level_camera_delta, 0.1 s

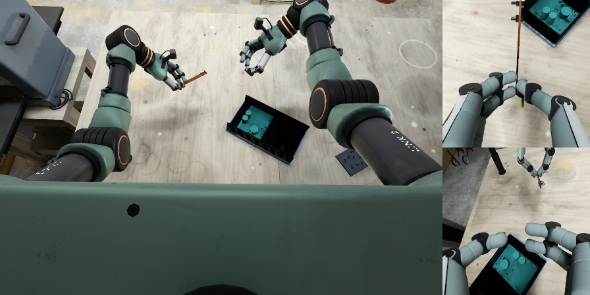R 74 550 486, -68 69 -25, -15 21 97, 21, tips 0 -19 130, 12 19 131, -12 18 131. L -145 646 502, 52 85 9, 14 2 -99, 0, tips 0 8 145, 12 -7 146, -12 -7 146. Base. Camera 830, 0 93 36, 100 0 0

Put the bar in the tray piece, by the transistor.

R500500500500500500499t500499500i500500500m500500500 L515493505510516498500t500492496i500505498m500505499 B500500500
